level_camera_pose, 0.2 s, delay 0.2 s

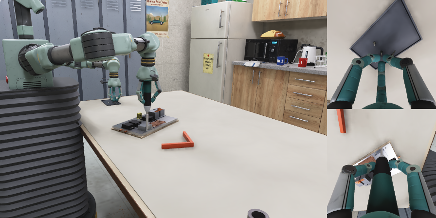R -71 253 1054, -3 100 5, -99 -4 13, 26, tips 0 -22 145, 23 12 146, -10 9 144. L -329 392 1630, 0 100 0, -30 0 95, 8, tips 0 12 147, 10 -6 147, -10 -6 147. Base. Camera 421, 0 27 96, 100 -1 0
R482563514497600505401496513026t500500500i500500500m500500500 L418598657500600500470500595008t500500500i500500500m500500500 B500500500

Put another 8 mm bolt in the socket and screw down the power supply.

R482564515497600505401496513011t501530482i464476473m525479477 L418601657500600500470500595008m500499500
